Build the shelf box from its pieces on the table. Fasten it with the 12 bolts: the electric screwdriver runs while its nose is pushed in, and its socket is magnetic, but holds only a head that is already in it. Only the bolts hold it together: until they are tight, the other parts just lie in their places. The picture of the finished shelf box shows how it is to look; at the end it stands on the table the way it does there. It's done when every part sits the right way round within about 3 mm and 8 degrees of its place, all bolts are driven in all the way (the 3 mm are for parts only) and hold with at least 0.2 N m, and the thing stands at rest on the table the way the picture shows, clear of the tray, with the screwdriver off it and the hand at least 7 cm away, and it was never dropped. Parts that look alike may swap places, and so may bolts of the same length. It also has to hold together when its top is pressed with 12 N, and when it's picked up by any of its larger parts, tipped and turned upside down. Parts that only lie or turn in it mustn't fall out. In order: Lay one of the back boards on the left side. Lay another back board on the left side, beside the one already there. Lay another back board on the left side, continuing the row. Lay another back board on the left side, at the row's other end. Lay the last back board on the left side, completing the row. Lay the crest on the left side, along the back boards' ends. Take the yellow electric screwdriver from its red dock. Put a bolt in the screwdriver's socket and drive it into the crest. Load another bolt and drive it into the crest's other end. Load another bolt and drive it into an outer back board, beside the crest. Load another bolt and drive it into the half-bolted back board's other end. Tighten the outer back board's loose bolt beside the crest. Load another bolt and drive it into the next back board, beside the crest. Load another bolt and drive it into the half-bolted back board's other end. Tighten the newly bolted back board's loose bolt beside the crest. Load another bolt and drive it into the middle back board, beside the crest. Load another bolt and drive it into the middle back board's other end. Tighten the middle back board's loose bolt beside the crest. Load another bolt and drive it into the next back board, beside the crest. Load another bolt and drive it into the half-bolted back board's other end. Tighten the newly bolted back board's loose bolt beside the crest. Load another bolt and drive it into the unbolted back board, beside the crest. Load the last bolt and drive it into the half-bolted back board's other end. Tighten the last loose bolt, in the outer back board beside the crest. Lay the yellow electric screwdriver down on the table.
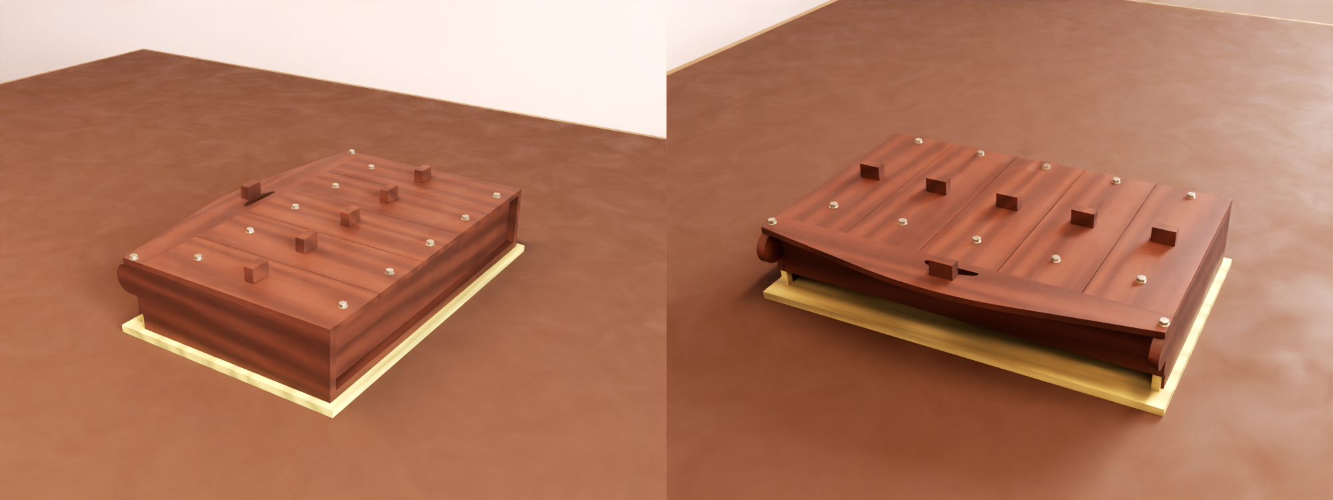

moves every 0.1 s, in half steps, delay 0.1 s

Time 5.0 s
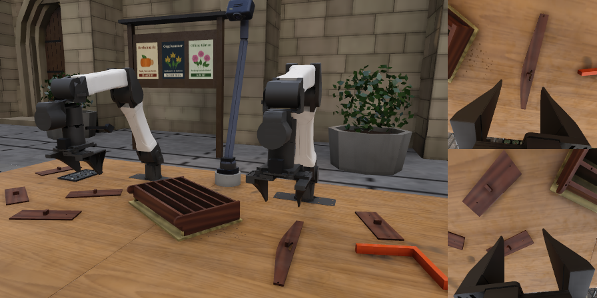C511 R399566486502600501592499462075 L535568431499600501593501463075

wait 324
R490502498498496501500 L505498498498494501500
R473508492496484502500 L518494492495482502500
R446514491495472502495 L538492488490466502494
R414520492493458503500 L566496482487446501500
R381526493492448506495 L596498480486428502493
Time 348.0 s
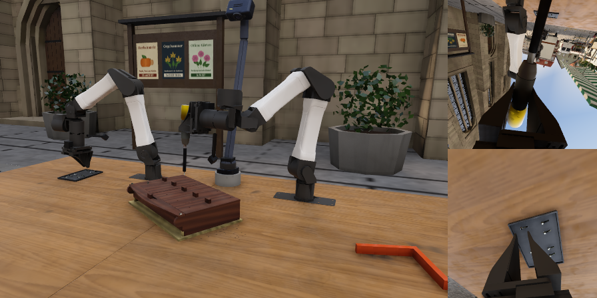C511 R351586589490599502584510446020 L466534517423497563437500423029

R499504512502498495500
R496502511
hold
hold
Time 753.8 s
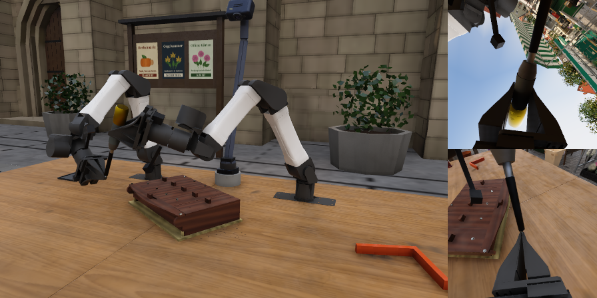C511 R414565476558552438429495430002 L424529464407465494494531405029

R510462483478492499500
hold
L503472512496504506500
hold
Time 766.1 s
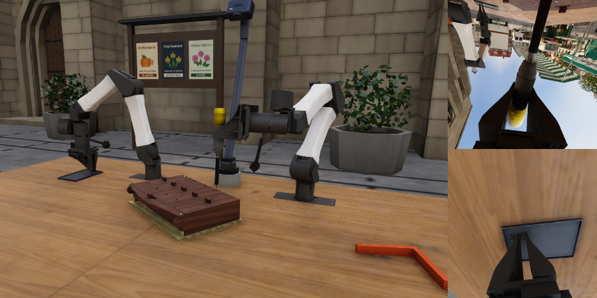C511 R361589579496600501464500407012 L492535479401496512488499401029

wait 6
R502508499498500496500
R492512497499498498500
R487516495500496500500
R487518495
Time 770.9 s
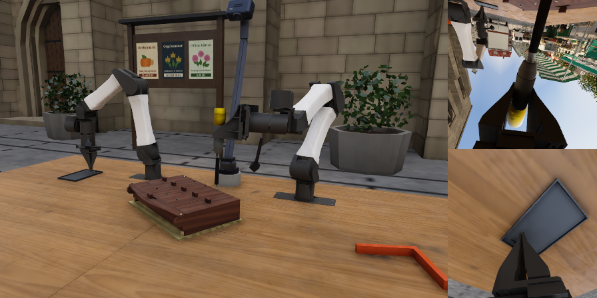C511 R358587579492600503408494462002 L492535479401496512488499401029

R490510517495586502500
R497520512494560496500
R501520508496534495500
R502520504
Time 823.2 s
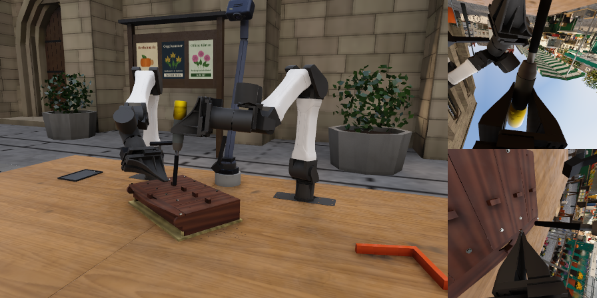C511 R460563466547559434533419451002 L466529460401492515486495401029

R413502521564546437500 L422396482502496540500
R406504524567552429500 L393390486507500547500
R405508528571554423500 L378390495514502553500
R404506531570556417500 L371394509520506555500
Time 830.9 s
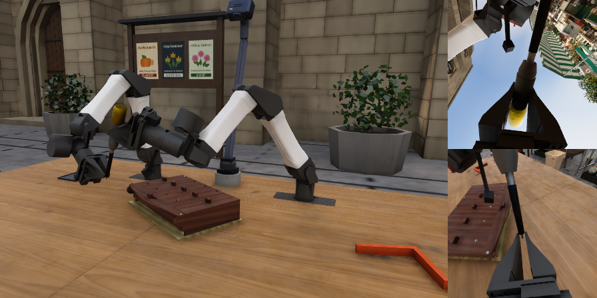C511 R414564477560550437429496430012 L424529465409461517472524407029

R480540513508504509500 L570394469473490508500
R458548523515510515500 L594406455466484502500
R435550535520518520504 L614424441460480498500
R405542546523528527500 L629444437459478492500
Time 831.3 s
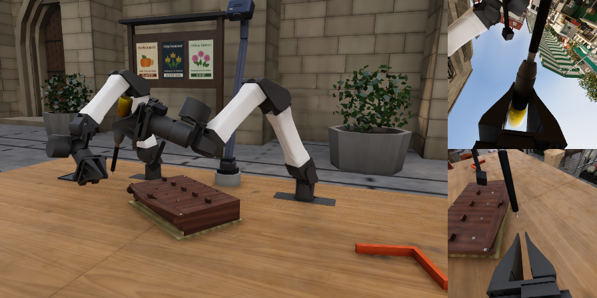C511 R411566477556552436427494431012 L431523460408466516476519405029

R379534558523536532500 L638462442457478486500
R367530569526540534500 L643472453458480484500
R363526582527540536500 L643478468460482483500
R367522591529540535500 L645484482460484485500
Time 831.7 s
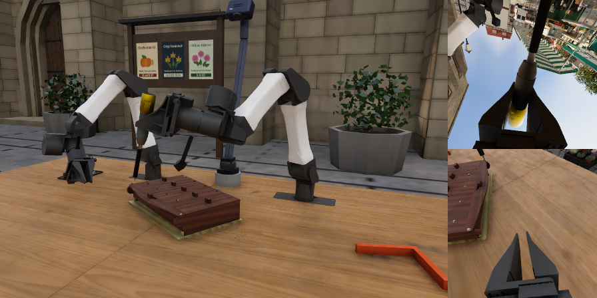C511 R394571484538564433417492445016 L449523450403477509489508401029

R374522601530538535500 L643490492463486486500
R380520609533538531500 L630498498468488488500
R387518620535538530500 L609502500474492490500
R393516630538538527500 L576512499481494491500
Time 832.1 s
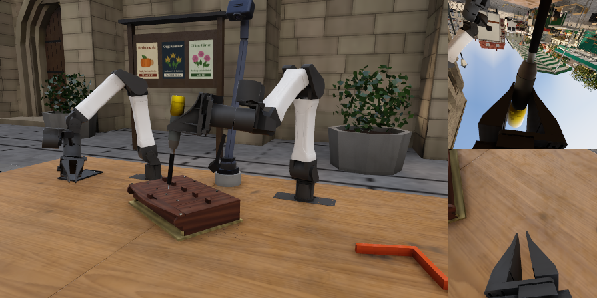C511 R376575498516575436408487462016 L468525447401488502498499400029

R399514638539538524504 L547524497488498492500
R406510648541538524500 L524530496495500493500
R414510658544540520500 L512530493498500495500
R428506665545540517500 L505518491497500499500
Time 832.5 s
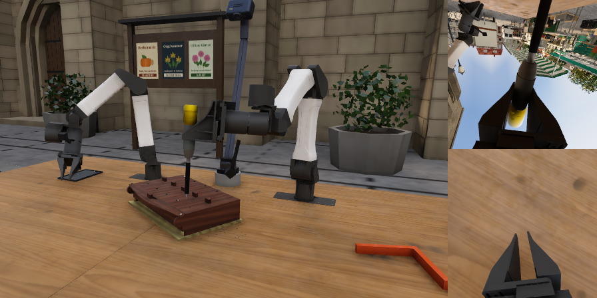C511 R362578517497585447403483480020 L475532446400495501499498400029

R443504669545538513500 L502510490496500500500
R457502670543538509500
R471500672544536507500 L503500492
R484498673545536502500
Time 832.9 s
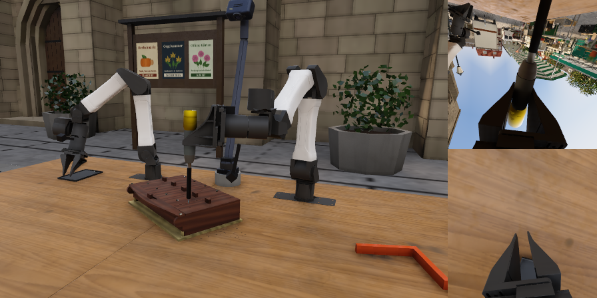C511 R353580539483592465402481498020 L475534446400497501499500400029

R496494674544536500500
R508490673545536498500
R520488670544536496500
R531486661541534493500
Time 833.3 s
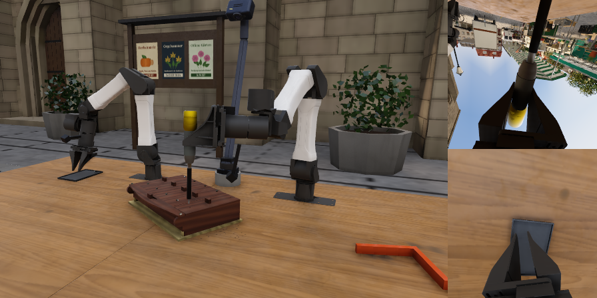C511 R352582563479597486403481514020 L475535445400497501499500400029

R538488647535530489500
R540500620526524484500
R539514588518516481500
R532524554508508479500
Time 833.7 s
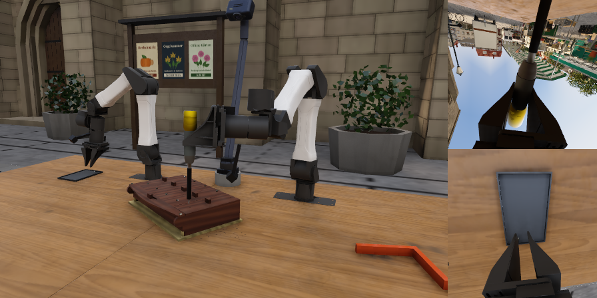C511 R356582583483598503406483528020 L475535445400497501499500400029

R525532528502502479500
R517530514498500481500
R510522509
hold
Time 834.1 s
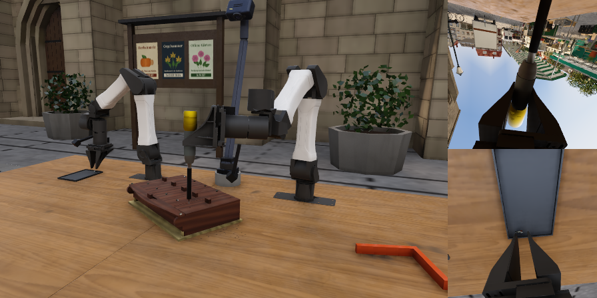C511 R360586587491600505405490531020 L475535445400497501499500400029

hold
hold
hold
hold
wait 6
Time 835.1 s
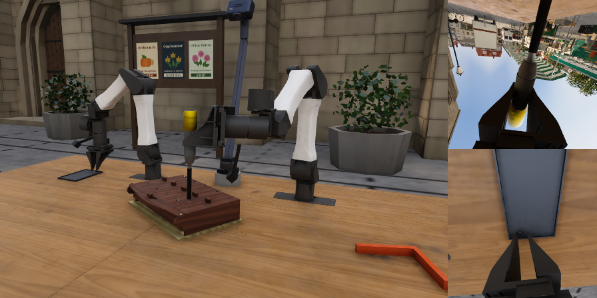C511 R360587587492600504405491531020 L475535445400497501499500400029

R501500508
hold
hold
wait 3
R506504504498500495500 L500476496490500507500
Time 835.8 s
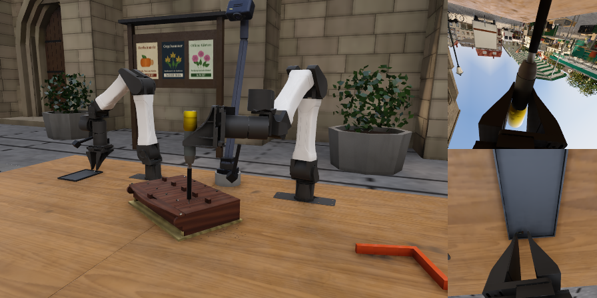C511 R360587587492600504405491531020 L475535445400497501499500400029

R514510498496502491500 L499456498485500511500
R516512497493502490500 L497450499484500514500
R516512497 L497448499
hold
hold
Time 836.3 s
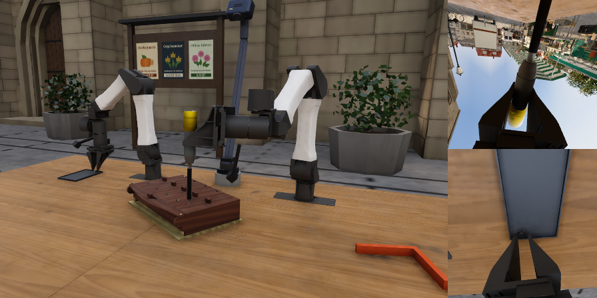C511 R361588587494600503405494531020 L475534446400497501499500400029

hold
hold
hold
hold
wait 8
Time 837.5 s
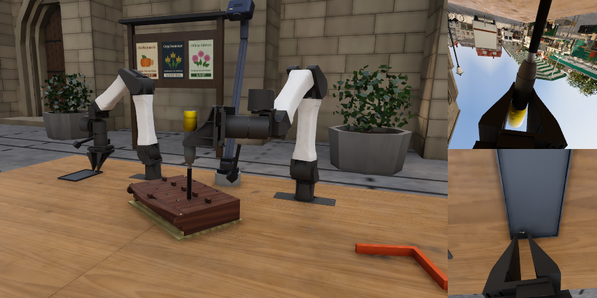C511 R361588587495600503405494532020 L475534446400497501499500400029

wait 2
R507508497
R498510496498498496500
R489512496500496500500
R489514496
R490514498500496500500
R490514498500498500500
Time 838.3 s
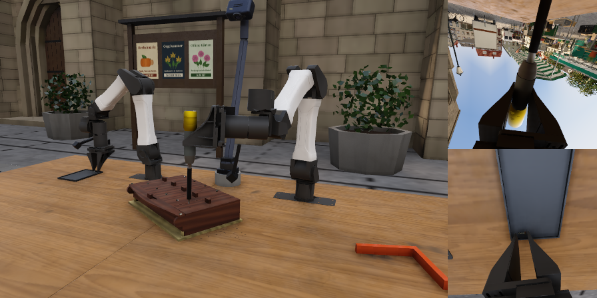C511 R361588587495600503405495531020 L475534446400497501499500400029

R492514497499498498500
R494514496
R494514496499498498500
hold
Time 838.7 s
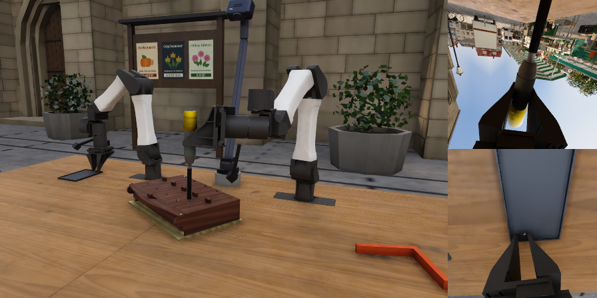C511 R361590586496600502405496531020 L475534446400497501499500400029

hold
hold
hold
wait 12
R495510498500498500497
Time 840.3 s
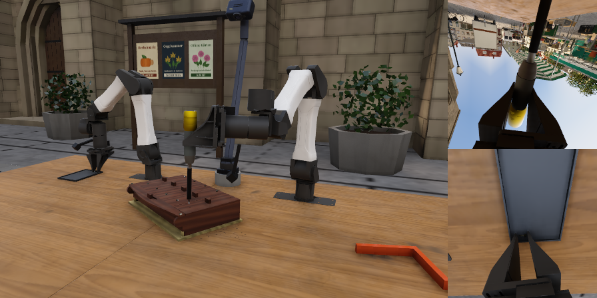C511 R361590586496600502405496531020 L475534446400497501499500400029

hold
R497510497499498498497
hold
R498510496498498496497
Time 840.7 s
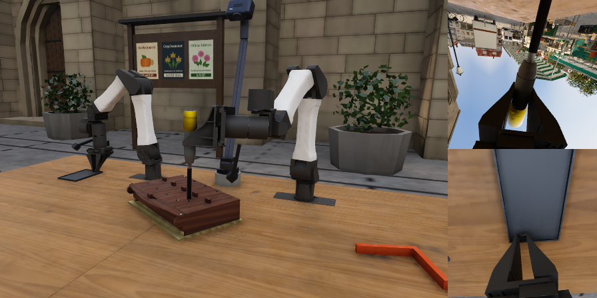C511 R360590587496600503405495531015 L475534446400497501499500400029

hold
R498510496499498498497
R498508496
R497504497
R495492498502494504500
R493480499503488507500
R492470497507472510500
R493466494508450509500
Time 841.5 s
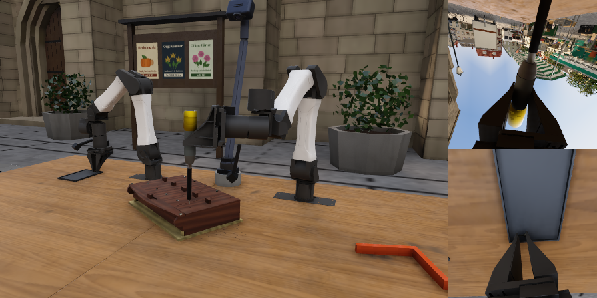C511 R360590586495600502405495530014 L475534446400497501499500400029

R497470488507420506500
R499480483507394501500
R502488484505374498500
R502496484507364495500
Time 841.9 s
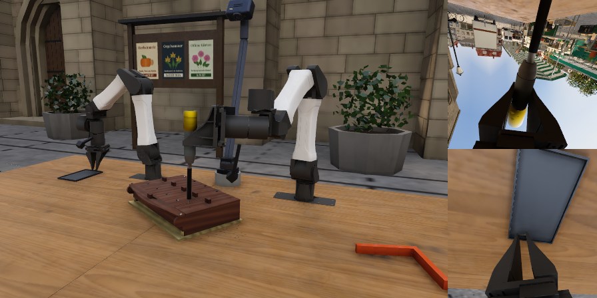C511 R360587585492600504400492501014 L475534446400497501499500400029

R503504488506360493500
R502504490506362493500
R496504495504372494500
R492504497504386494500
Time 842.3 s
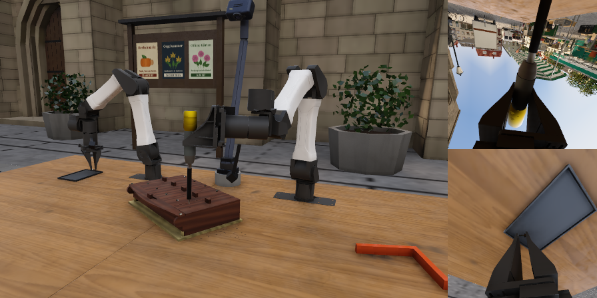C511 R359587583492600503416495446014 L475534446400497501499500400029

R490508498502414495500
R494510496499442494500
R496508495
R498506496498482495500
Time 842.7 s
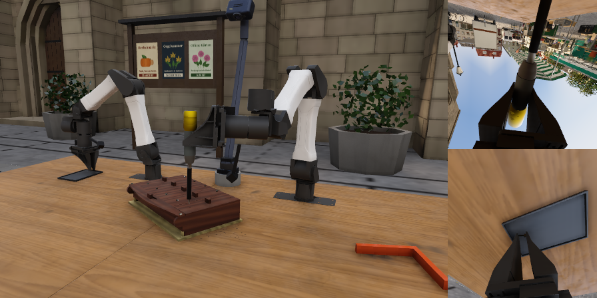C511 R358588583493600502442498418014 L475534446400497501499500400029

R496504495
hold
hold
hold
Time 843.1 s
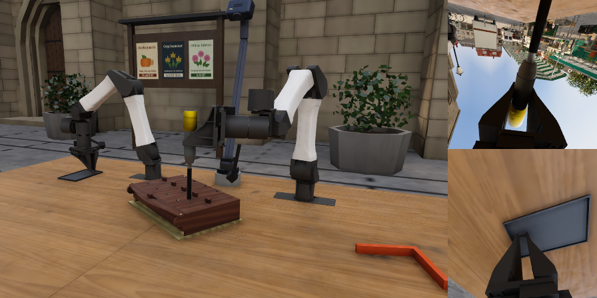C511 R358589583494600502445498416014 L475534446400497501499500400029

hold
R496500495
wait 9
R496502495
R498504495497496497500
R499508494496496495500
R499512494495496493500
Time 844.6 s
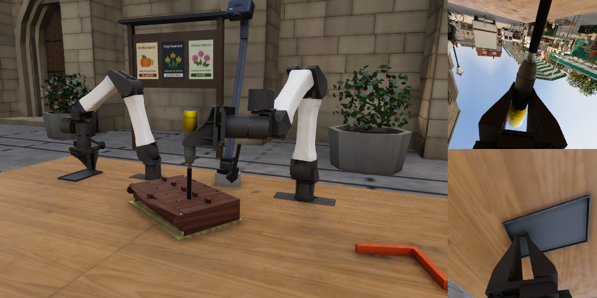C511 R358589583494600502446498416014 L475534446400497501499500400029

R499512494
hold
R498504495497496497507
hold
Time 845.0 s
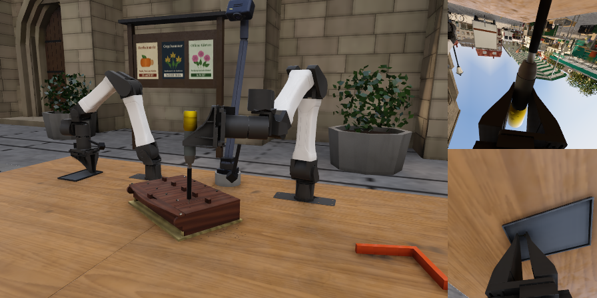C511 R359590583496600501446499416014 L475534446400497501499500400029

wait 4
R495494498500498500500
R490480498501498506500
R490474498502508510500
R494472496500526511500
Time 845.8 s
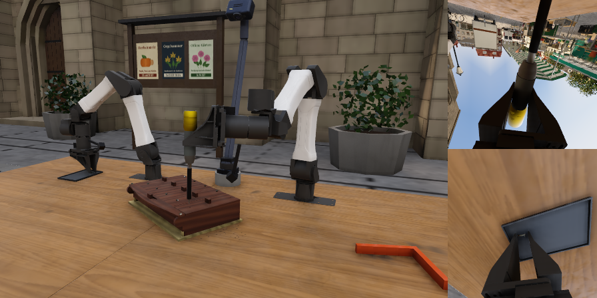C511 R359590583496600501446498416021 L475534446400497501499500400029

R494470496499550513503
R492472492497576514500
R494478492494600511497
R495486493491620510497
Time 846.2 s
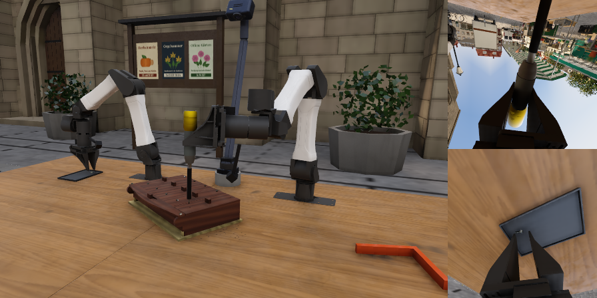C511 R358587582491600502432495427024 L475534446400497501499500400029

R491490500489634509497
R489492505489640509500
R486492513489642509500
R485492520490642511500
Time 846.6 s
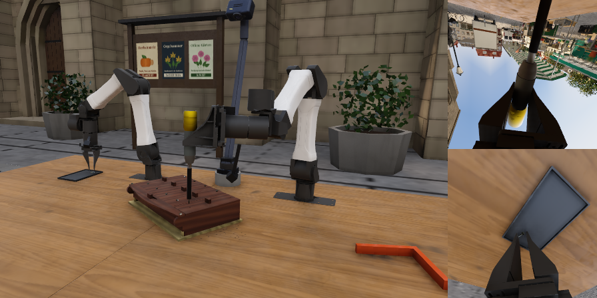C511 R358586582491600502404492472016 L475534446400497501499500400029

R487494525491636510496
R491494528491628508500
R495496528492610508500
R498500525495586504500
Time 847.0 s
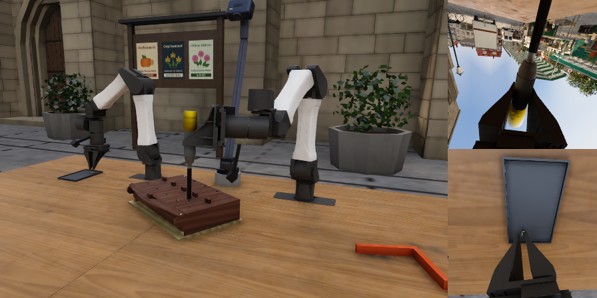C511 R358586584491600503405490529012 L475534446400497501499500400029

R502506519496560502500
R505516511497536497500
R506518508498520496500
R505518507
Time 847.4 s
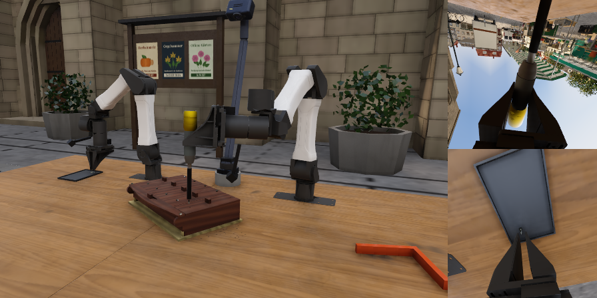C511 R358586586492600503416492553012 L475534446400497501499500400029

hold
hold
hold
hold
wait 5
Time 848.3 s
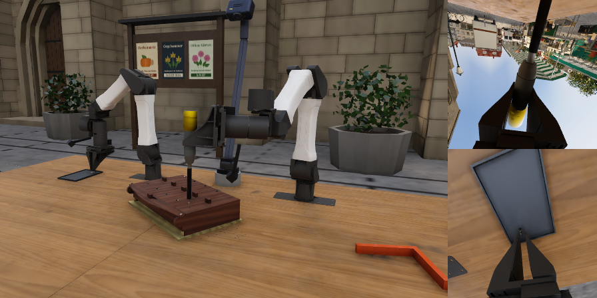C511 R358587586492600503417492555012 L475534446400497501499500400029

hold
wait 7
R504514505498502496500
R504514505498502495500
R506516504
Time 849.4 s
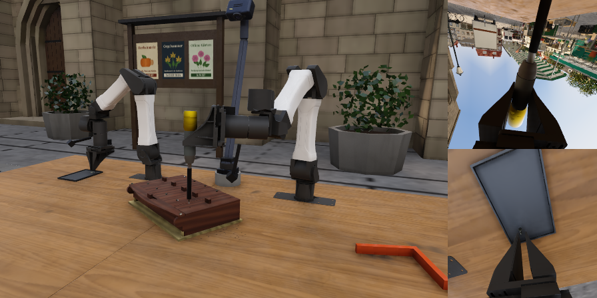C511 R358587586492600503417492555012 L475534446400497501499500400029

R506518504497502493500
R506516504
R506516504498502495500
R506516504498502495500
